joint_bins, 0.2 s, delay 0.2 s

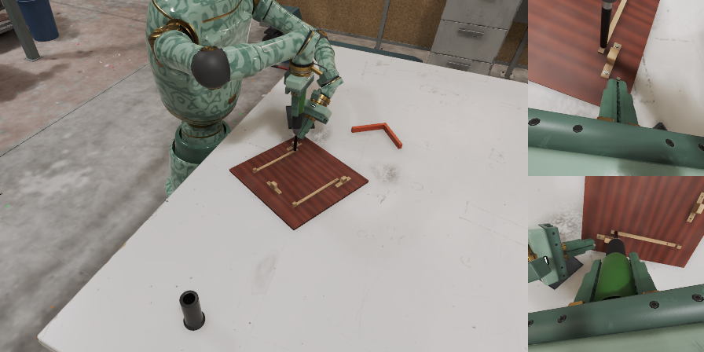R joints 119 38 -99 110 134 -104 104, 482 -150 175, 0 0 -100, -1 -100 0, 36. L joints 74 19 -79 88 113 -66 147, 474 -77 23, -19 -69 -70, -96 27 0, 2. Torso joints 215. Base. Camera 815 -1074 792, -32 66 -68, 90 44 0

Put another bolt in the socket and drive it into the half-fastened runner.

131 128 128 128 132 126 129 2 128 128 128 128 128 128 128 0 128 128 128 128
